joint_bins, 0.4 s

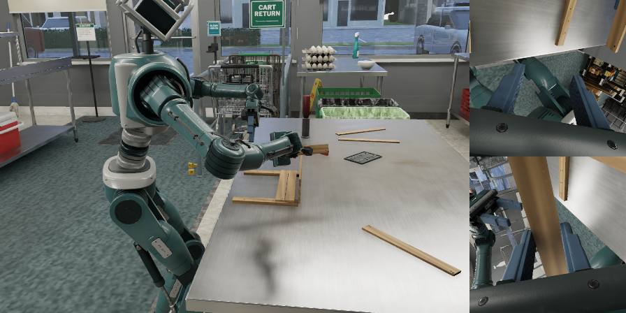R joints 45 57 -62 103 127 -50 15, 423 -107 168, 1 91 -42, 0 -42 -91, 30. L joints 59 51 -67 101 116 -73 18, 400 115 174, -26 -69 -67, -24 -63 74, 53. Torso joints 398. Base. Camera 8 -1473 631, 19 93 -32, 98 -21 -2

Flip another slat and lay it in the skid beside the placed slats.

92 99 146 125 160 170 89 0 97 126 145 111 172 140 93 130 127 128 128 128
